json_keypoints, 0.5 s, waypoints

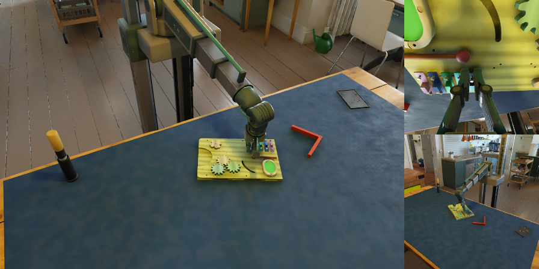R 654 76 36, -25 13 -96, -48 -88 1, 7. Base. Camera 1316 -469 872, -66 33 -67, 45 89 0
{"arm": {"points": [684.4, 61.1, 151.0, 660.8, 88.0, 35.7, 648.1, 64.7, 35.9]}, "base": [0.0, 0.0, 0.000]}

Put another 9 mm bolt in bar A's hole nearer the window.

{"arm": {"points": [683.4, 59.2, 150.0, 661.8, 89.7, 34.8, 646.2, 61.0, 34.8]}}
